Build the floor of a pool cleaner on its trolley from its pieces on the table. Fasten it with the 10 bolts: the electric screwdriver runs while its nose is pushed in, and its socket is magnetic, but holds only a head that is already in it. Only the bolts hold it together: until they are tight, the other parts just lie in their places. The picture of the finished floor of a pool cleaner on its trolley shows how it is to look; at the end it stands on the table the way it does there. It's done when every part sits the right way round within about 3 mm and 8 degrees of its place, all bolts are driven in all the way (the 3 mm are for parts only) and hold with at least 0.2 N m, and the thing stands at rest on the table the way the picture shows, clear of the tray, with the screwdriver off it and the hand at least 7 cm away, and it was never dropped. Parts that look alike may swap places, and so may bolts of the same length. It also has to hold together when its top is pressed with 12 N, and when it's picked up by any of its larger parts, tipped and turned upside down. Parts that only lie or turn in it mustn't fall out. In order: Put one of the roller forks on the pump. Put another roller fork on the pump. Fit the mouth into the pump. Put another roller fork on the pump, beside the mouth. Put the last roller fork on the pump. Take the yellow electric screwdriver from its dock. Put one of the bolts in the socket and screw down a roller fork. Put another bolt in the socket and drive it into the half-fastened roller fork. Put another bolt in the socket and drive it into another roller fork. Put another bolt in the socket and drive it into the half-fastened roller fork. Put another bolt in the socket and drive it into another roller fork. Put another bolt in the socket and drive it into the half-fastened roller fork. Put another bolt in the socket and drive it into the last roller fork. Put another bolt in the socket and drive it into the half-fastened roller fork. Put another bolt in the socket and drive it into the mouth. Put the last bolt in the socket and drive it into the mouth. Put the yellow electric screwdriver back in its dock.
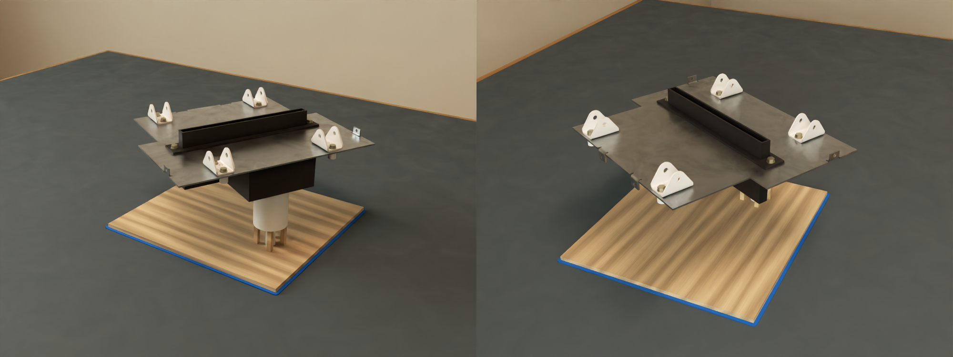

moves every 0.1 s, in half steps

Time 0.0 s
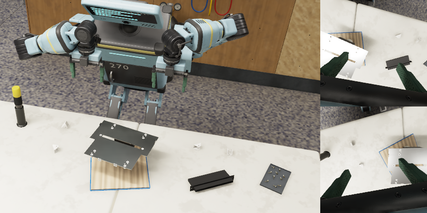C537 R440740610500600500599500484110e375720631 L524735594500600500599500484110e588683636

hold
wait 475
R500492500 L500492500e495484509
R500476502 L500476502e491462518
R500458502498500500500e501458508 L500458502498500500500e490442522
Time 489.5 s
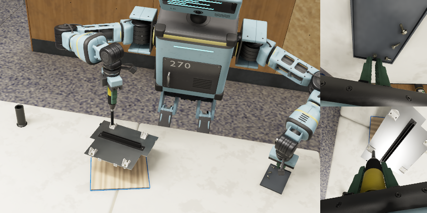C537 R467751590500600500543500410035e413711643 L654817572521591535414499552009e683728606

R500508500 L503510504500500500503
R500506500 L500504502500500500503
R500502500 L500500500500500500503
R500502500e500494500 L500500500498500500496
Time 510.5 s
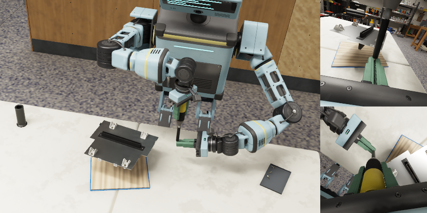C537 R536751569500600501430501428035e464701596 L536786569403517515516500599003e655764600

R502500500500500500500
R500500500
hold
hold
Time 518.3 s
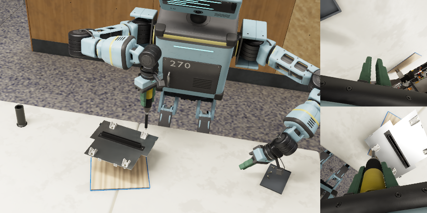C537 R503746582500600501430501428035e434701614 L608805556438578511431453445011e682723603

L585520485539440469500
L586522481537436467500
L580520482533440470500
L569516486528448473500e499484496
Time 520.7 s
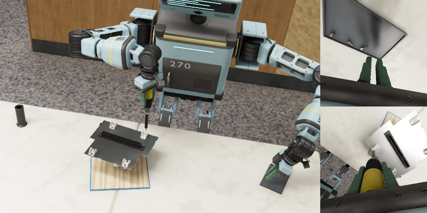C537 R503746582500600501430501428035e434701614 L634812551460591510477500403011e683719604

hold
hold
hold
hold
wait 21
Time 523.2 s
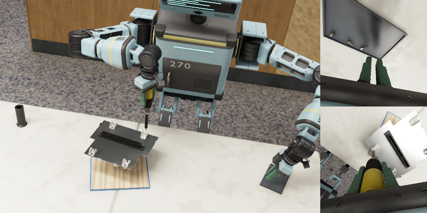C537 R503746582500600501430501428035e434701614 L634812551460591510477500403011e683719604

hold
hold
hold
hold
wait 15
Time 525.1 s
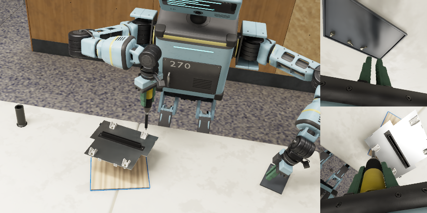C537 R503746582500600501430501428035e434701614 L634812551460591510477500403011e683719604

hold
hold
hold
hold
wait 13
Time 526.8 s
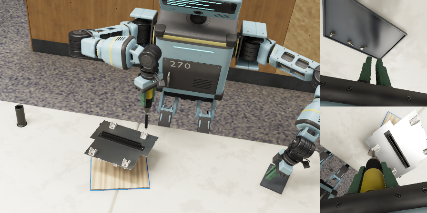C537 R503746582500600501430501428035e434701614 L634812551460591510477500403011e683719604

hold
hold
hold
hold
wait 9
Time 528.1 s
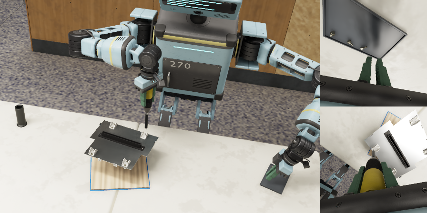C537 R503746582500600501430501428035e434701614 L634812551460591510477500403011e683719604

hold
hold
hold
hold
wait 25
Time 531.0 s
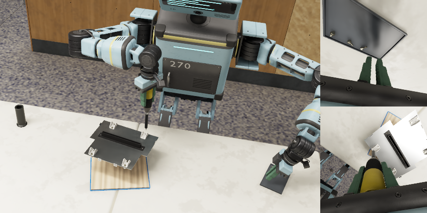C537 R503746582500600501430501428035e434701614 L634812551460591510477500403011e683719604

hold
hold
hold
hold
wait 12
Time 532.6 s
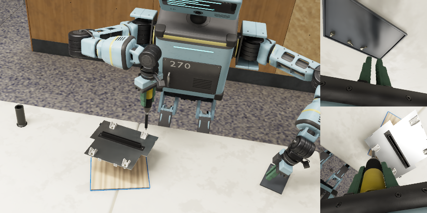C537 R503746582500600501430501428035e434701614 L634812551460591510477500403011e683719604

hold
hold
hold
hold
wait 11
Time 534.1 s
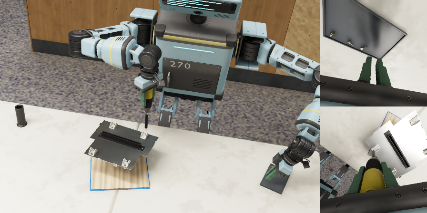C537 R503746582500600501430501428035e434701614 L634812551460591510477500403011e683719604

hold
hold
hold
hold
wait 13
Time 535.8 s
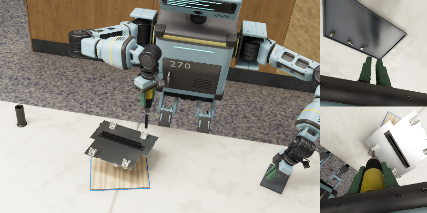C537 R503746582500600501430501428035e434701614 L634812551460591510477500403011e683719604

hold
hold
hold
hold
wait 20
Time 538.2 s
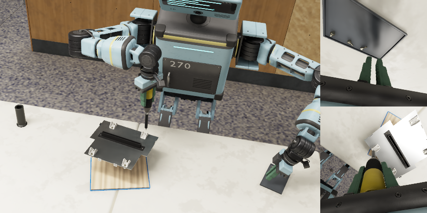C537 R503746582500600501430501428035e434701614 L634812551460591510477500403011e683719604

hold
hold
hold
hold
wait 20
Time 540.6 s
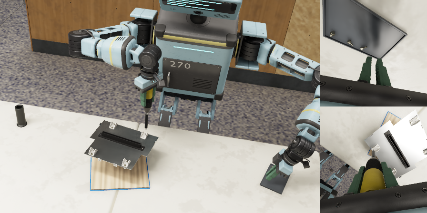C537 R503746582500600501430501428035e434701614 L634812551460591510477500403011e683719604

hold
hold
hold
hold
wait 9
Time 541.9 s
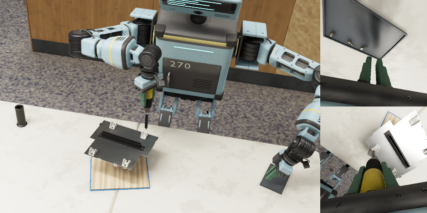C537 R503746582500600501430501428035e434701614 L634812551460591510477500403011e683719604

hold
hold
hold
hold
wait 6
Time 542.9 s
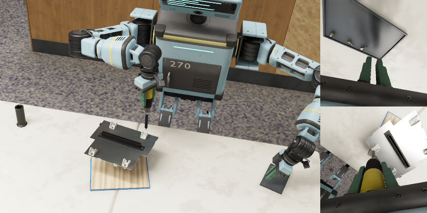C537 R503746582500600501430501428035e434701614 L634812551460591510477500403011e683719604

hold
hold
hold
hold
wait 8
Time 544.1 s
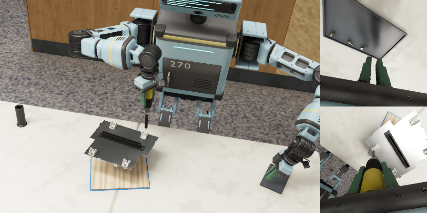C537 R503746582500600501430501428035e434701614 L634812551460591510477500403011e683719604

hold
hold
hold
hold
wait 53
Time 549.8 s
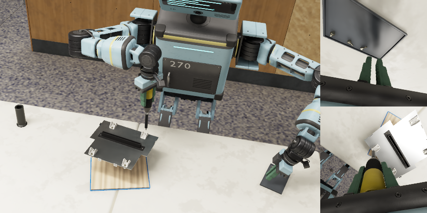C537 R503746582500600501430501428035e434701614 L634812551460591510477500403011e683719604

hold
hold
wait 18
R500502500 L500500500498502500500
R500512500 L500500502494510501500
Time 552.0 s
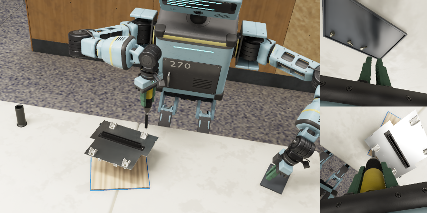C537 R503747582500600500430501428035e434702614 L634812551460591509477500403011e683719604

R498520500 L500500502490524500500
R498520500 L502500502482542499500
R500516500 L502500502475558498500
R500512500 L503502504471570499500
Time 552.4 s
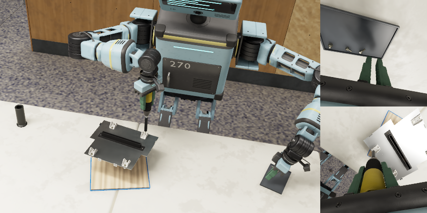C537 R503751582500600501430501428035e433704614 L635812552463593509449488415011e683719605

R500508500 L503502504469576499500e500496500
R500504500 L505502503471576499500
R500502500 L503500504473576499500
R500504502 L503502506473578499500
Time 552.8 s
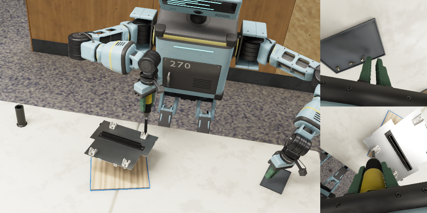C537 R503753582500600500430501428035e433705614 L635812553469595508412475460011e684719605

R500502502 L505500503473582499500
L505500503473582499500
L502500502475582498500e500496500
L503500504477584496500
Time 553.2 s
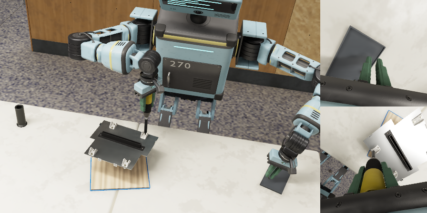C537 R503753582500600500430500428035e433705614 L636812553475597506407474524011e684719606

L500500502477584496497
L503502504479584496505
L504500501481584497500
L502500502483584497500e497494496
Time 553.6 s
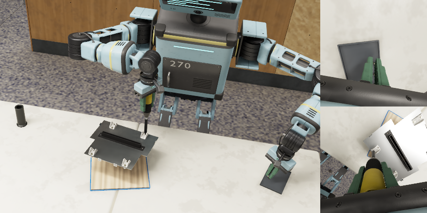C537 R503753582500600500430500428035e433705614 L637812554481598505440485579006e684719606

L502500502483584495500
L502500502485586495500
L503502504487586494500
R500502500 L503498504489586494500
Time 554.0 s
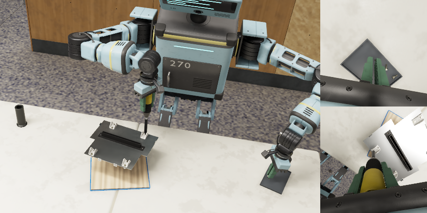C537 R503753582500600500430500428035e433704614 L637813554487599503500497600006e684719606

L505498503489584494500e499494496
L504500501491580495500
L502500502493578495500
L502498502493582493500
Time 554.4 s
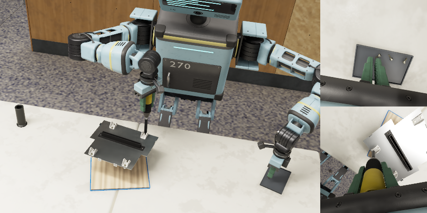C537 R503753582500600500430500428035e433705614 L638812555493600502558502582006e684718605

L503500504495582493500
L502500502495574493500e495492495
L502500502497560494500
L502500502499542496500
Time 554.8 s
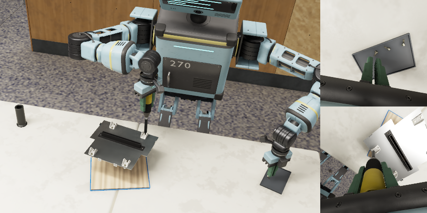C537 R503753582500600500430500428035e433704614 L638812555499600500592501539006e683717604

L503502504500524498500
L500498500
L500498500500502500500
hold
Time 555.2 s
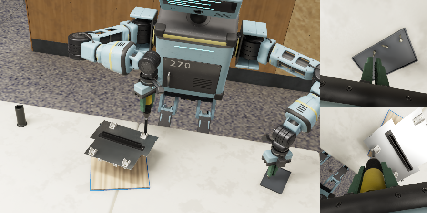C537 R503753582500600501430501428035e433705614 L639812556500600500596500529006e683717605

hold
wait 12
R500500500 L500502500
R502504500 L500512500500498500500
R502508500 L500522500
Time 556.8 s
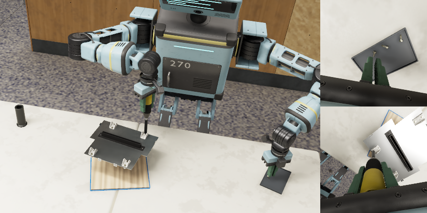C537 R503754582500600501430501428035e433705614 L639813556500600500596500529006e683717604

R500510500 L500526500500498500500
R500510500 L500526500500498500500
R500512500 L500520500
R500512500 L500514498
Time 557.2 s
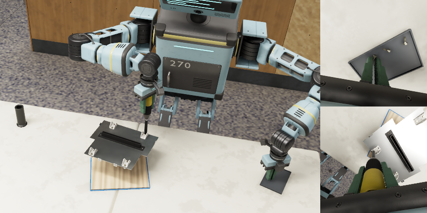C537 R503755582500600501430501428035e433706614 L639819556500600501595500530006e681719602

L500506500
R498510500 L498502502
L499502504
R500510500 L499500504
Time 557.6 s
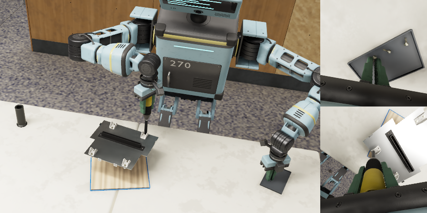C537 R503756582500600500430501428035e433706614 L639819556500600500595500530006e681720602

hold
R500510500 L500502500
R500510500 L500502500500500500494
hold
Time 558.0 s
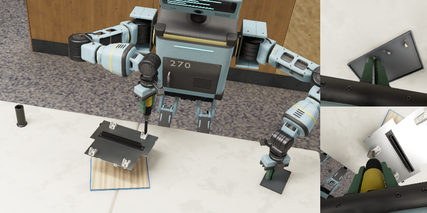C537 R503756582500600500430500428035e433706614 L639819557500600500595500530004e681720603

R500510500
hold
hold
hold
